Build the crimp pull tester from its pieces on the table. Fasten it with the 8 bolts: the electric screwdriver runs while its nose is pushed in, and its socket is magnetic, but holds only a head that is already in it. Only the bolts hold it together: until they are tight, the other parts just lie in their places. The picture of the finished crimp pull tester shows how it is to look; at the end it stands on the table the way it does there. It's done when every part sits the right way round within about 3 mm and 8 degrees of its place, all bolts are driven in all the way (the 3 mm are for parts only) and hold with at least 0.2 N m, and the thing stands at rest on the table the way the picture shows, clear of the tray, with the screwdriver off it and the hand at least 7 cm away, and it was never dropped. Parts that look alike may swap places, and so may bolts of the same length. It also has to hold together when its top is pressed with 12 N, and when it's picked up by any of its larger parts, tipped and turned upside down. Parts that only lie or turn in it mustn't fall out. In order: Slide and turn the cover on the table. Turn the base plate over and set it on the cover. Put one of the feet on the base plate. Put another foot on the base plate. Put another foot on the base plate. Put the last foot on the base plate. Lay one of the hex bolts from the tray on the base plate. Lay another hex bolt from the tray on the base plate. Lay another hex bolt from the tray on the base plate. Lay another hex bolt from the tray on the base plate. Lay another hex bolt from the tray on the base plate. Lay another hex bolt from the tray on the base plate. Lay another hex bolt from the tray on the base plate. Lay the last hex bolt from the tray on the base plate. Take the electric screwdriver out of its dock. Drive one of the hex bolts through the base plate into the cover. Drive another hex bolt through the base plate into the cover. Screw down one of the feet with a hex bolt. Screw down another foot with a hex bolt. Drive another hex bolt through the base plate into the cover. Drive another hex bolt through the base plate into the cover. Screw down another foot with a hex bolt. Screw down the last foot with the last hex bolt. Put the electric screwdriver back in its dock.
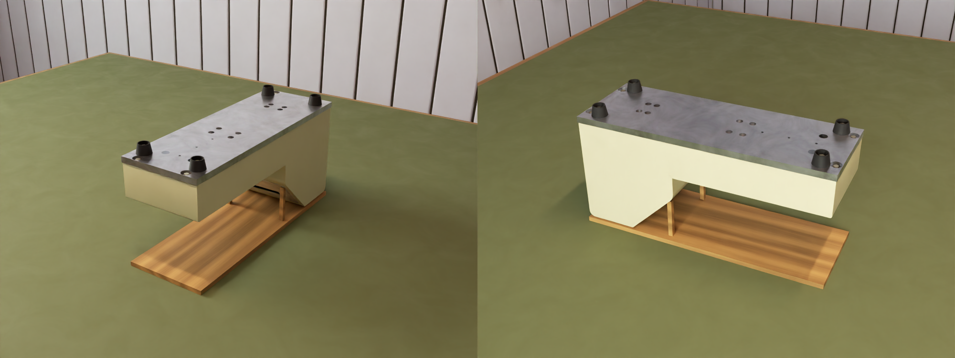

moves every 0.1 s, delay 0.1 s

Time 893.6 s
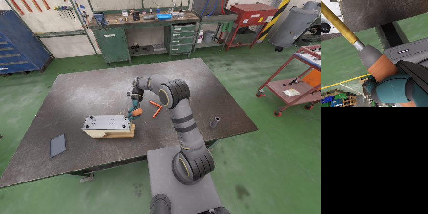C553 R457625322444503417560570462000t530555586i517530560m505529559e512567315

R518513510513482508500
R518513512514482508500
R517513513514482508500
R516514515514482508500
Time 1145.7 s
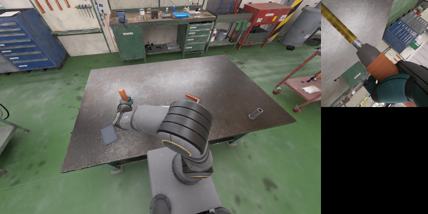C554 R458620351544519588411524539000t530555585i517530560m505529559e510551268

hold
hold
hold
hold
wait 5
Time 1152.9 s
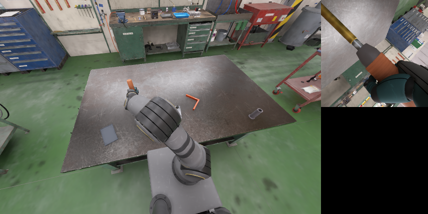C554 R462627378544519588411524539000t530555585i517530560m504529559e497559277

hold
hold
Rt499503499
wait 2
R501500501
Rt498503498
hold
R502500498501500502500
R504498494504500503500
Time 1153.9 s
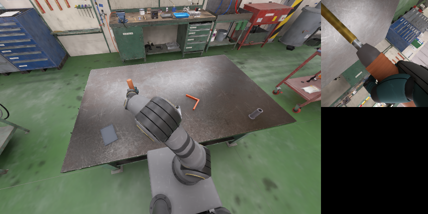C554 R462626378544519588411524539000t530555586i517530560m504529559e497559277

R507497491507500505500
R508497489508500506500i501508486
R508497488508500506500
R508498488508500506500
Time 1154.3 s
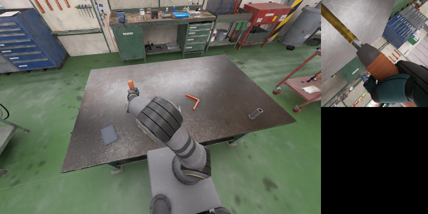C554 R463626376543515589410518541000t530555585i516530560m504529559e498558277

R508498488508500505500
R508498489508500505500
R506498492506500504500
R504499495
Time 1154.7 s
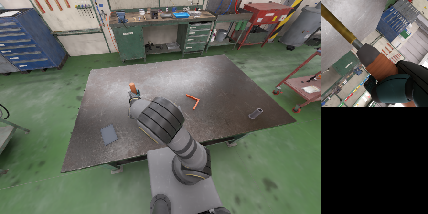C554 R466625372542509590409509542000t530555585i516530559m504529559e498558276

hold
hold
hold
Ri502508487
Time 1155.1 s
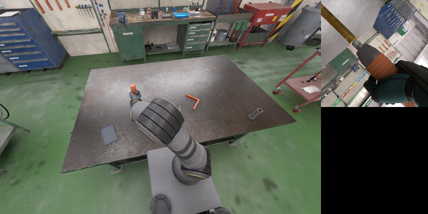C554 R466625370542507590409505542000t530555585i516530560m504529559e498558276

hold
hold
R501500501
hold
R501501501
hold
hold
hold
hold
Rm501511489
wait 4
Rm500510488
hold
R501502500
hold
hold
R500502500
hold
R500503500
hold
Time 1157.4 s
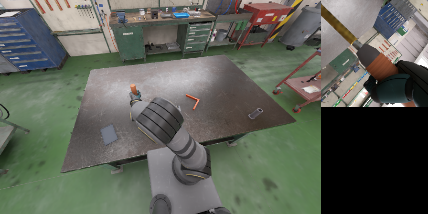C554 R466626371542508590409505542000t530555585i516530560m505529559e498558276

hold
hold
hold
hold
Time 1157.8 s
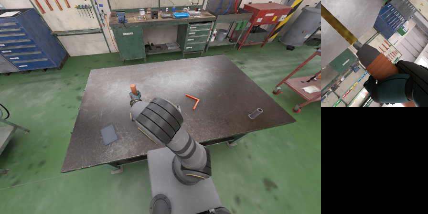C554 R466626371542508590409505542000t530555585i516530560m505529559e498558276

R501503500
hold
hold
hold
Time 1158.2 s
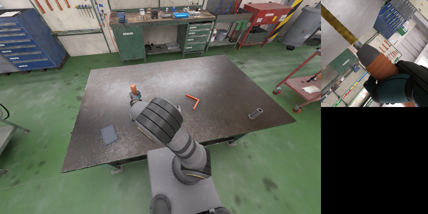C554 R466626371542508590409505542000t530555585i516530560m505529559e498558276

hold
hold
R500503501
hold
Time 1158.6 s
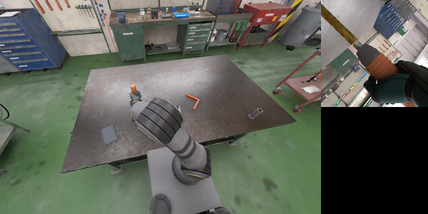C554 R466626371542508590409505542000t530555585i516530560m505529559e498558276

hold
R500502500
hold
hold
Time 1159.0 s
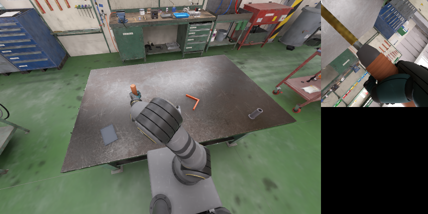C554 R466626371542508590409505542000t530555585i516530560m505529559e497558276

hold
R500503500
hold
R500502500
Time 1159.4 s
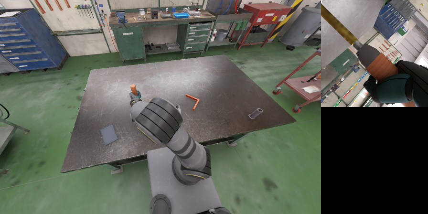C554 R466626371542508590409505542000t530555585i516530560m505529559e497559276

hold
R501502500t499503498
Rm500510488
hold
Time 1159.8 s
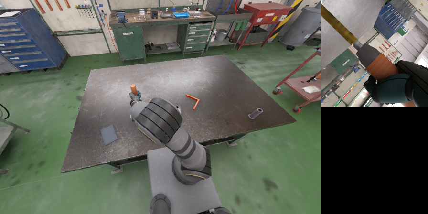C554 R466626371542508590409505542000t530555585i516530560m505529559e497559276

hold
R500503500
hold
hold
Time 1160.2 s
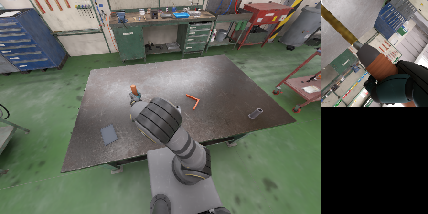C554 R466627371542508590409505542000t530555585i516530560m504529559e497559276

hold
Ri502509487
hold
hold
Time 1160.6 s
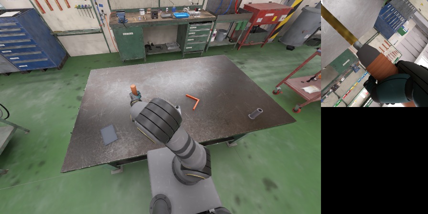C554 R466627371542508590409505542000t530555585i516530560m504529559e497559276

hold
R500503500
hold
hold
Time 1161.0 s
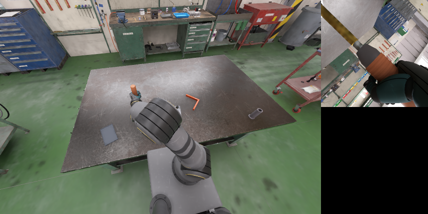C554 R466627371542508590409505542000t530555585i517530560m504529559e497559276

hold
hold
hold
hold
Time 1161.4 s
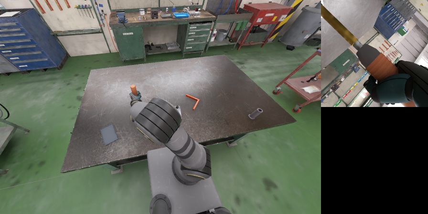C554 R466627371542508590409505542000t530555585i517530560m504529559e497559277

hold
R500503500
hold
hold
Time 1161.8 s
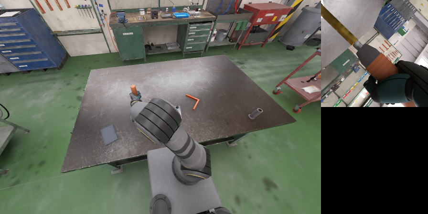C554 R466627371542508590409505542000t530555585i517530560m504529559e497559277

hold
Rt498504498
hold
hold
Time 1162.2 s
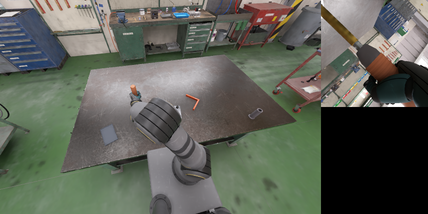C554 R466627371542508590409505542000t530555585i517530560m504529559e497559277

hold
hold
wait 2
Rt498503498m501510488
Ri502508486
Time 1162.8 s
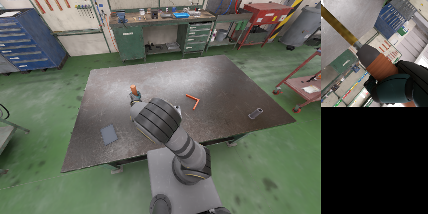C554 R466627371542508590409505542000t530555585i517530560m505529559e497559277

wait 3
R500501500
R500498500t499503499
R500492500
R501486500m500510488
R501481500
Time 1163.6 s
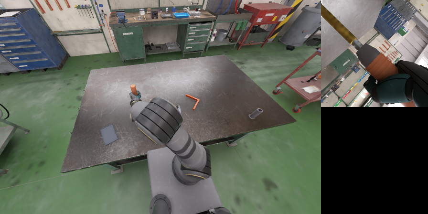C554 R466626371542507590409506542000t530555586i517530560m505529559e498558276

R501479499
R502482499
R501488500
hold
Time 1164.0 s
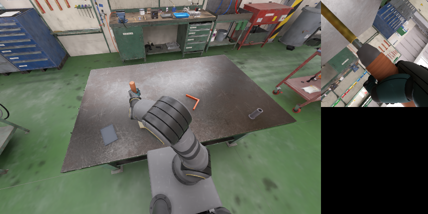C554 R466620370542507590409505542000t530555586i517530560m505529559e503555275

hold
hold
hold
Rt498504497
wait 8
Rt498503499
Rm499510487
hold
hold
hold
hold
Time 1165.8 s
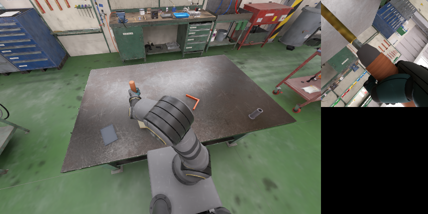C554 R466619370542507590409505542000t530555585i516530560m505529559e503555275

Rm500510488
hold
hold
Ri501508486
Rm501510488
hold
Rt499503497
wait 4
Rt499503499
Ri502508486
Rm500510488
Rt498502499
hold
hold
hold
R498499500499498498500
R492499500496495494500
R486500499494492489500
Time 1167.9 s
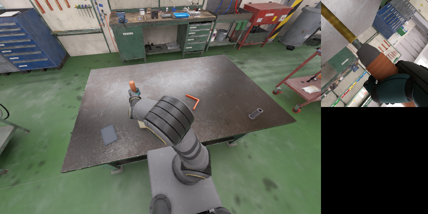C554 R466619370541507591409507541000t530555585i517530559m505529559e503555275

R482500498492489485500
R480502497491488483500
R479503496491487483500
R478505495490487483500t499503499
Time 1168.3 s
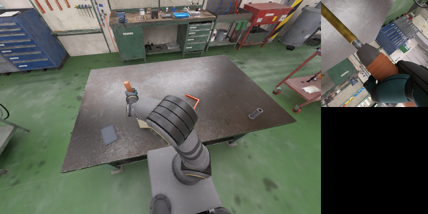C554 R459620370532508594408525529000t530555585i517530559m505529559e504554274

R479507493490487483500
R479509492490487483500
R479510491490487482500
R480512490490487482500
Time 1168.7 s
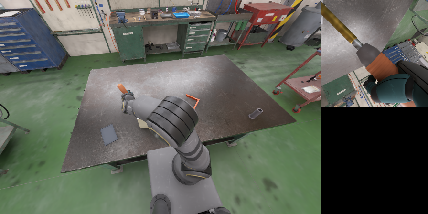C554 R451623367519514597413548511000t530554586i517530560m505529559e504554273

R481512488490487482500e486505490
R483511488491488485500t498504498i501508486m499510488
R485510489493490488500
R488508491494492490500
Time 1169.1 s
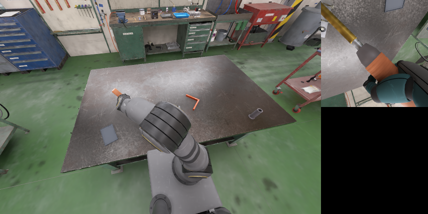C554 R444628363510521597423563494000t530555586i516530560m504529559e500556270

R491509492495493491500
R493509492495493491500
R494510491495493491500
R494509491495493491500m501510488
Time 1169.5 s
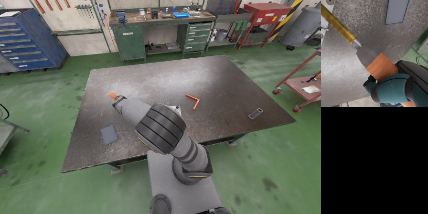C554 R441631361504525597431570485000t530555586i516530560m504529559e499557272

R494509490494493491500t498503497
R492511488494492490500i502508486
R490514484492491487500
R489518481491489484500
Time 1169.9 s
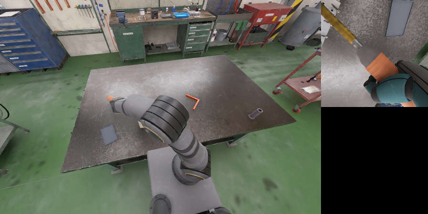C554 R437635357500530595441577475000t530555585i516530560m505529559e501557277

R489519478490487482500
R491520477490486482500
R492521475490486483500t499503499
R494520477491488484500
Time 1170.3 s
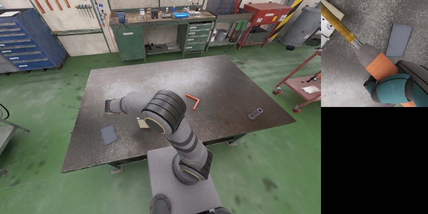C554 R434641350494540592459583462000t530555585i517530560m505529559e501558282

R496517480492490487500
R498511487495494491500
R500505493497497495500
hold
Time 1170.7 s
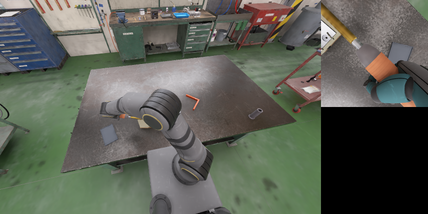C554 R432647344491547588475584452000t530555585i517530560m505529559e499560285

hold
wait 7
Rm500511489
hold
hold
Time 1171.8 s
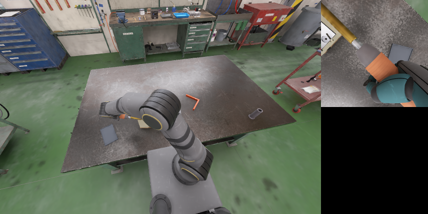C554 R432647344491548587476584451000t530555585i517530560m505529559e499561285

Rm500510488
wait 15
Rm500510487
hold
hold
hold
